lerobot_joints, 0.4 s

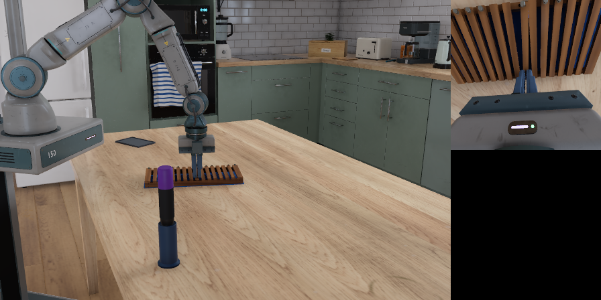R joints -32 51 -9 107 17 23 77, 499 202 37, 0 0 -100, 92 39 0, 3. Torso joints 565. Base. Camera 990 -1156 513, -27 93 -27, 96 28 0
{"j1.pos": -31.8, "j2.pos": 50.6, "j3.pos": -9.0, "j4.pos": 107.4, "j5.pos": 17.4, "j6.pos": 23.4, "j7.pos": 77.0, "grip.pos": 3, "t1.pos": 564.8, "forward.pos": 0.0, "left.pos": 0.0, "turn_left.pos": 0.0}

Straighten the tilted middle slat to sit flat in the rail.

{"j1.pos": -32.1, "j2.pos": 49.9, "j3.pos": -9.2, "j4.pos": 107.7, "j5.pos": 17.4, "j6.pos": 23.6, "j7.pos": 77.2, "grip.pos": 8, "t1.pos": 564.8, "forward.pos": 0.0, "left.pos": 0.0, "turn_left.pos": 0.0}
